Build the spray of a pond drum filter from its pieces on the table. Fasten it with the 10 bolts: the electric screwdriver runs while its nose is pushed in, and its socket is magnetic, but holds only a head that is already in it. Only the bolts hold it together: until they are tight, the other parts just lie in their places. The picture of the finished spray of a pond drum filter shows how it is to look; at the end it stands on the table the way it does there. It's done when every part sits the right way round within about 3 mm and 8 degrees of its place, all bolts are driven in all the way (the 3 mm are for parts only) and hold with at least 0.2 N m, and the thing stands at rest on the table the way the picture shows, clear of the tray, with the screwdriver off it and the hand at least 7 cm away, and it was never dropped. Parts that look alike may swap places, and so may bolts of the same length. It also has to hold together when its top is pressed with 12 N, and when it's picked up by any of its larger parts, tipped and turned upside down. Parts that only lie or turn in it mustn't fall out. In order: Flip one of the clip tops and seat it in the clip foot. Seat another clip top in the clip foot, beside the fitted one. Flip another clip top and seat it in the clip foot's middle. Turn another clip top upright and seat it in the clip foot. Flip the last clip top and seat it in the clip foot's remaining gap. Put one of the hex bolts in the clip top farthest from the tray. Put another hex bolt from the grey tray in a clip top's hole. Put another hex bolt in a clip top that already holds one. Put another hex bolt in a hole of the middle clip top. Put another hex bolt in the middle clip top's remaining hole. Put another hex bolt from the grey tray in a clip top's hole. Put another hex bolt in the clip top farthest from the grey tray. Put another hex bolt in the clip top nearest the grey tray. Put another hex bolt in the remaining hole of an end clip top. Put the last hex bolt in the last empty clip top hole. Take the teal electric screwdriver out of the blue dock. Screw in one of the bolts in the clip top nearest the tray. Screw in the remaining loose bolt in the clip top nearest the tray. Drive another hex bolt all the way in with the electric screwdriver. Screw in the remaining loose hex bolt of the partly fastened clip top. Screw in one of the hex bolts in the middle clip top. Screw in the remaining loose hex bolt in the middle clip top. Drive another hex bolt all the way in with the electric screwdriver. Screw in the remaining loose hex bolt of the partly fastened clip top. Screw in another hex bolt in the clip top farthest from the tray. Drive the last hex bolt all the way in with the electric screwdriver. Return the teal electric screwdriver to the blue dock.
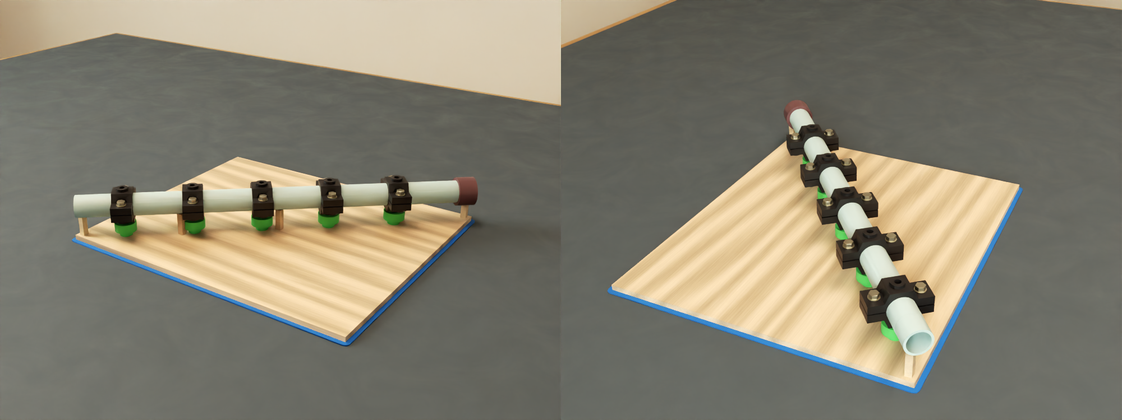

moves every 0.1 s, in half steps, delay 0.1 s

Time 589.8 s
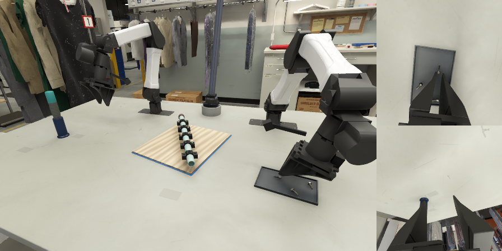C524 R403566464471589465577500436061 L561591364480596520553493585014

L499518498500496500500
L501520502
L503518501
L501514502
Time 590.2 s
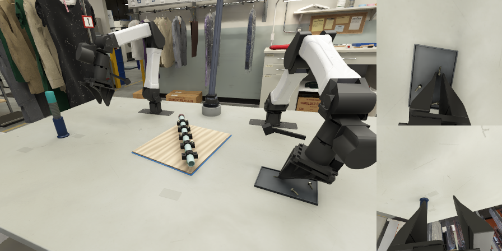C524 R403566464471589465577500436061 L561595364480596519551494586014

L502508499
L500506500502500499487
hold
hold
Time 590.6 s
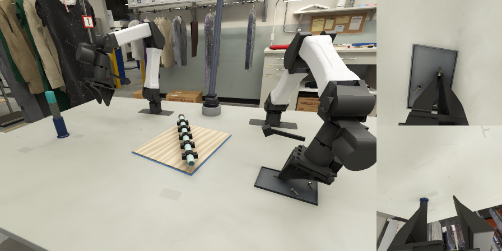C524 R403566464471589465577500436061 L560595365480596520552493585008

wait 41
L501502497
L502490499
L500484500
L498480501
